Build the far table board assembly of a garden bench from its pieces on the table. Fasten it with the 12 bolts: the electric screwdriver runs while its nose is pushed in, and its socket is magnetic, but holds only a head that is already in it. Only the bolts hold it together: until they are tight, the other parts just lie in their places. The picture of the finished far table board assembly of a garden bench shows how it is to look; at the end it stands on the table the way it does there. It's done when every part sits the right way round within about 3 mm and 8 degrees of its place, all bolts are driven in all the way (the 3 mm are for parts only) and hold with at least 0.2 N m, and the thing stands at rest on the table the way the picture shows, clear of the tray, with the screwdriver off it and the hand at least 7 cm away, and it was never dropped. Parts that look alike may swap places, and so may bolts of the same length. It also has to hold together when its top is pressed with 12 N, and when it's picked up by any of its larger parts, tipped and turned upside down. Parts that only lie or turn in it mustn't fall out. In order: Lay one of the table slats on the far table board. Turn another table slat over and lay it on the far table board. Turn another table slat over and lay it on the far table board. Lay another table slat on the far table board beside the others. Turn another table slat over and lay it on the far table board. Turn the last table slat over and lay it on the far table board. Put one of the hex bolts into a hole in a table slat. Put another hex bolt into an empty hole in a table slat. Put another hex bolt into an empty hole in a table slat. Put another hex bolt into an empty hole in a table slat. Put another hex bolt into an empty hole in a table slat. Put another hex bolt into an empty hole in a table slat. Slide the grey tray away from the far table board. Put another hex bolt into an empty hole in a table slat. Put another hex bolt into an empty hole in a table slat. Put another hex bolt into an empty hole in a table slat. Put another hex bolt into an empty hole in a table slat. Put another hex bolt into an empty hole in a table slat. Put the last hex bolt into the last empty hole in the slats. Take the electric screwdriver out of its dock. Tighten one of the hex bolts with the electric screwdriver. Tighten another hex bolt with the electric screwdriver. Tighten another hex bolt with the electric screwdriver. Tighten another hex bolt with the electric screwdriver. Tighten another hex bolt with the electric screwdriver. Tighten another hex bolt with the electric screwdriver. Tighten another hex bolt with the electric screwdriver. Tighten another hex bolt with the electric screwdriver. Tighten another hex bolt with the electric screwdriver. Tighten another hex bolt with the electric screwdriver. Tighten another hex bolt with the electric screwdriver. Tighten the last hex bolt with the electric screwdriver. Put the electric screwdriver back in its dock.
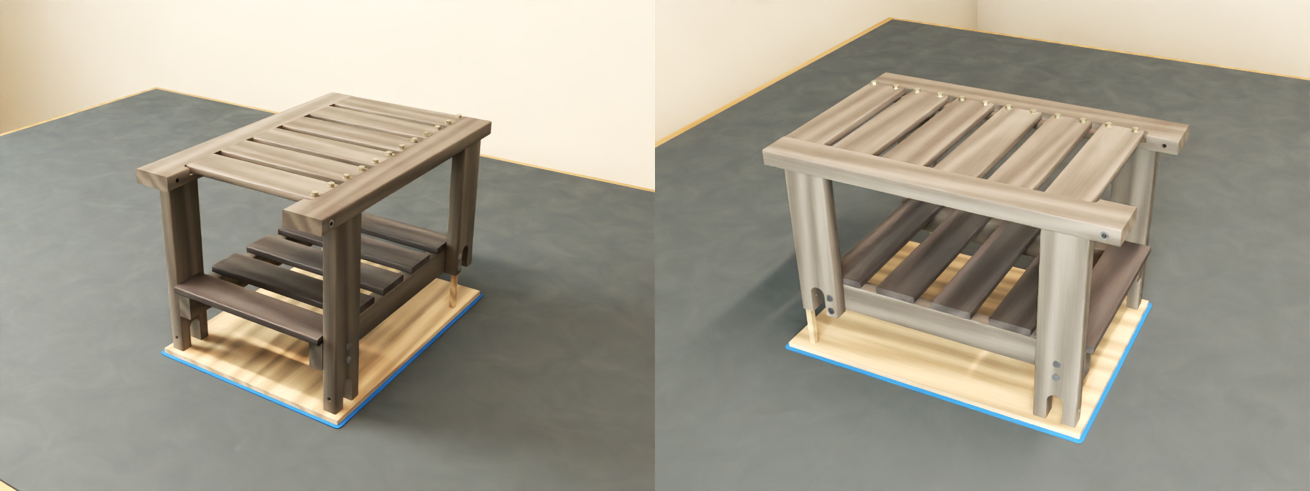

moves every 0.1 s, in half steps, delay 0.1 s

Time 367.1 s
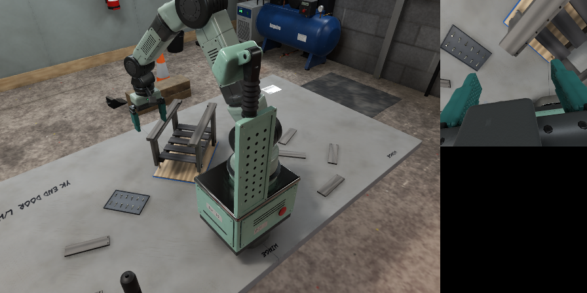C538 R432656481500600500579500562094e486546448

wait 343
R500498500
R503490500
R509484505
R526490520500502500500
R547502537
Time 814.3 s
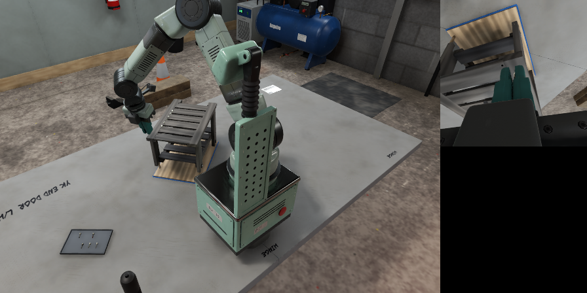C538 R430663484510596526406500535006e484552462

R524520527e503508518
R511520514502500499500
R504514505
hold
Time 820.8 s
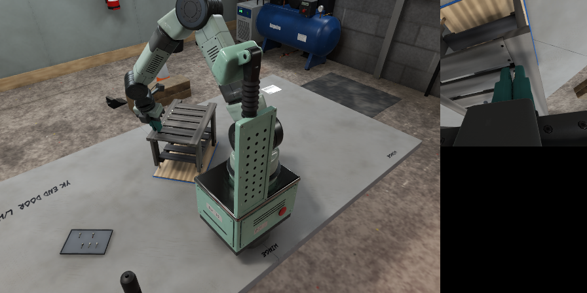C538 R436667493512594530406501535006e484553464

R500508500
R500506500
R499506498
R500504500
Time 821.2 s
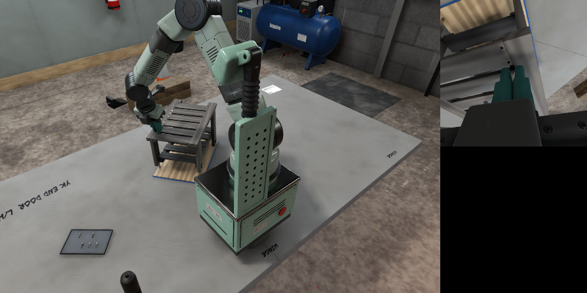C538 R436669493512594531406501535006e483554464

hold
hold
hold
hold
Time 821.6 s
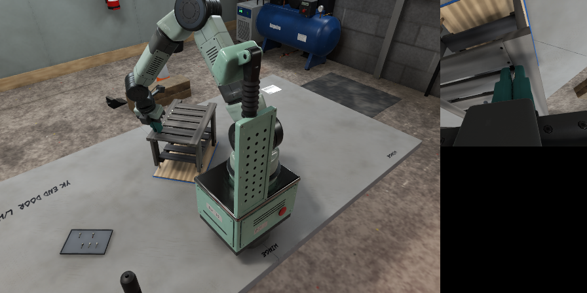C538 R436669493512594531406501535006e483554464

Re494498492
hold
hold
hold
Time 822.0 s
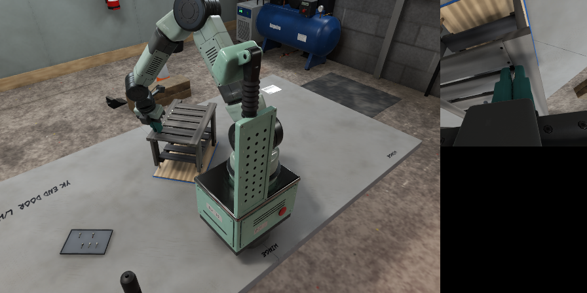C538 R436669493512594531406501535006e482554463

hold
R500500500
R500496500
R501492502
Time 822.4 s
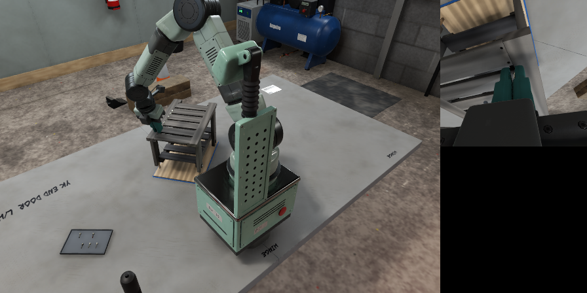C538 R436669493512594531406501535006e482554463

R501492502
R499494498
R497496492
R495496491
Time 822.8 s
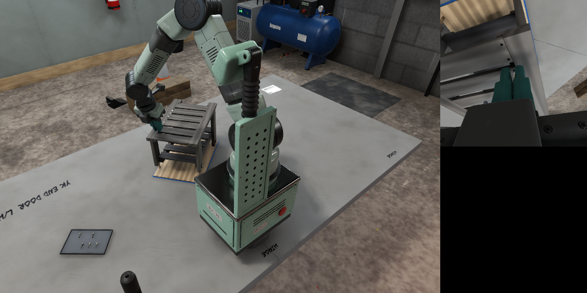C538 R436668493512594530406501535006e483553463

R497498490
hold
hold
hold
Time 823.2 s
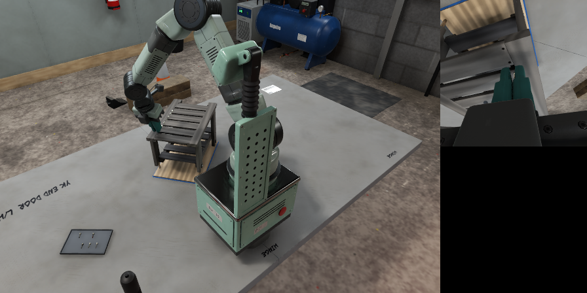C538 R435667491512594531406501535006e483553462

hold
Re497498492
hold
hold
hold
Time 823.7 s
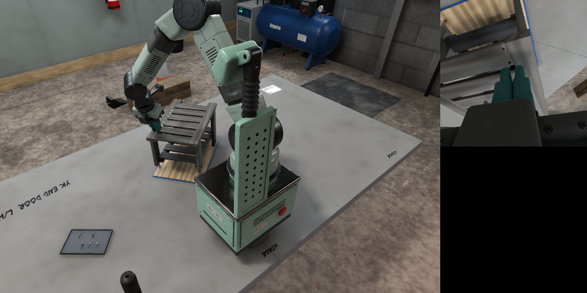C538 R435667491512594530406501535006e482552461

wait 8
R502500506
R503502510
R503504510
R502506506
R502508503
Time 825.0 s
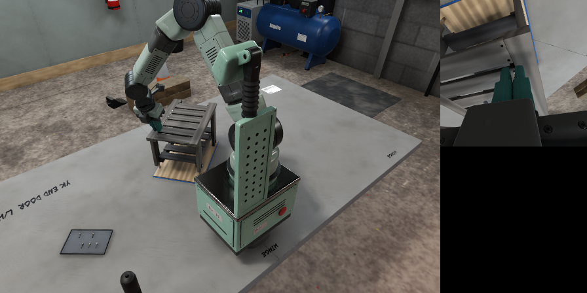C538 R436668493512594530406501535006e483553462

R500508500
R499506498
R499504498
R500504500
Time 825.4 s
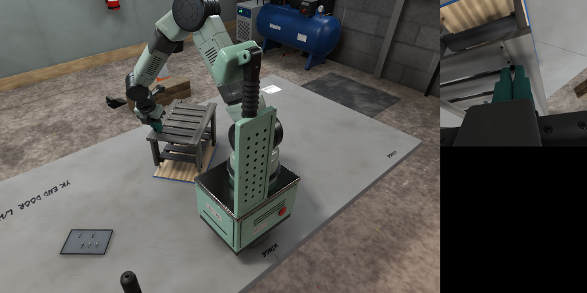C538 R436669493512594531406501535006e482553462

R500504500
hold
hold
Re497498492
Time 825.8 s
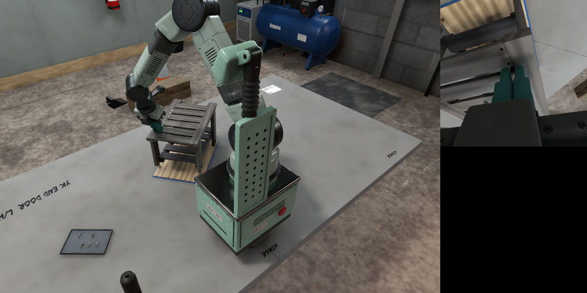C538 R436670493512594530406501535006e482554462

hold
hold
hold
hold
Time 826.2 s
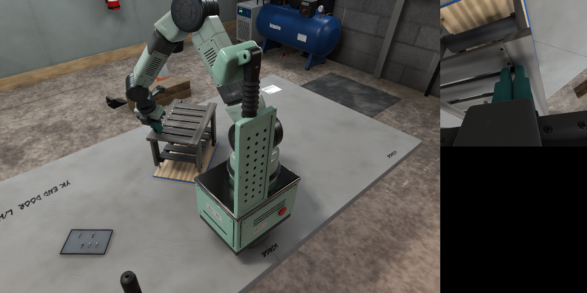C538 R436670493512594530406501535006e481553461

hold
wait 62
R500500500500500500515
R500500500500500500505
hold
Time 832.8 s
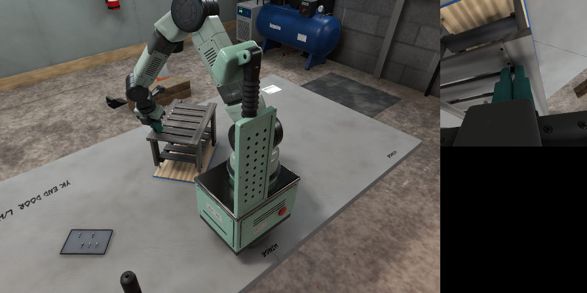C538 R436670493512594530406501535009e481553461

hold
hold
hold
R500498500
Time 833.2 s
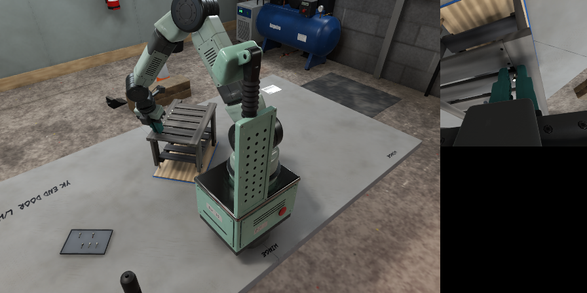C538 R436670493512594530406501535011e481553461

R500484500
R498472494
R489472476498500501500
R473480452496500501500
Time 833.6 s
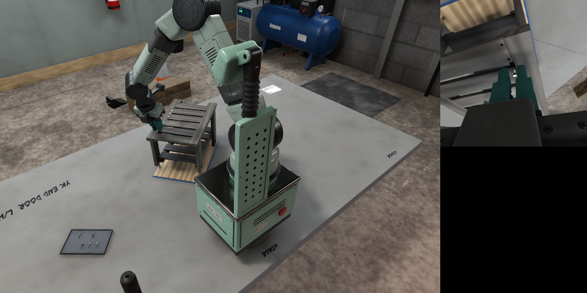C538 R436667493512594531406501535011e483552460

R458492426491498502500
R449506411486496505500
R444518399478492507500
R444526399472490509500
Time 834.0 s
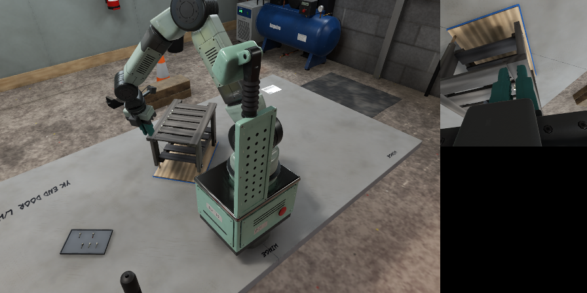C538 R428665479510596525406501534011e480552457

R444534399470490510500
R443538400469492509500
R444538402467490510500
R445538403467490510500
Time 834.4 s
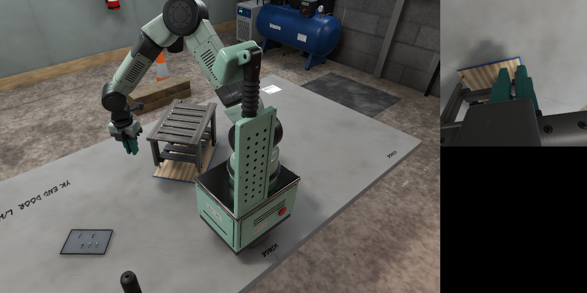C538 R416671458503600506404501527011e474557460

R448540404466490509500
R448544404468490507500
R449550405468490507500
R449554405468492507500
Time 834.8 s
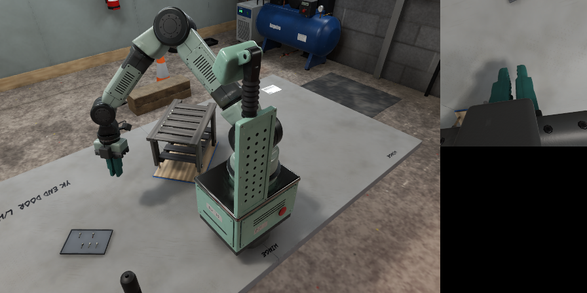C538 R405680438497598483402501520011e465567466

R451558407466492506500
R452560408466490506500
R454564411469490506500
R457566415469492506500
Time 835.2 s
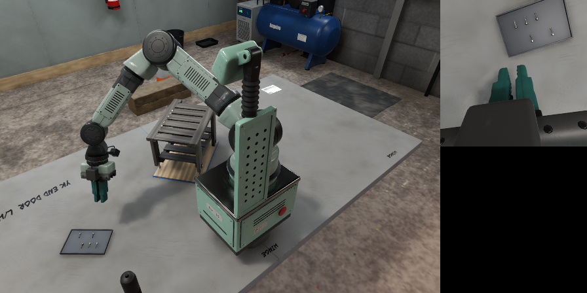C538 R395691419496592460401501513011e454586471

R462568425475494504500
R467572434480494503500
R474568450487496503500
R483560468493498501500
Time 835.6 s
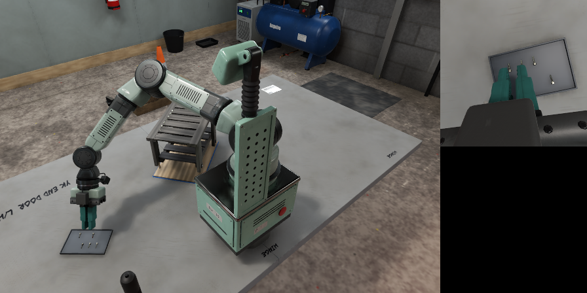C538 R387705402496583444400501507011e444608471

R491546485
R496532495498500501500
R497516500
R498506501
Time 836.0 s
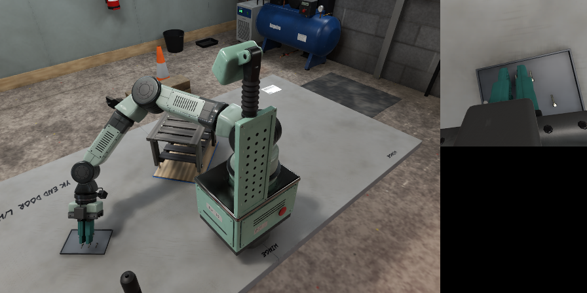C538 R385715398497581441400501506011e441619469

hold
hold
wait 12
R501504502487502500500
R502510503473504501500
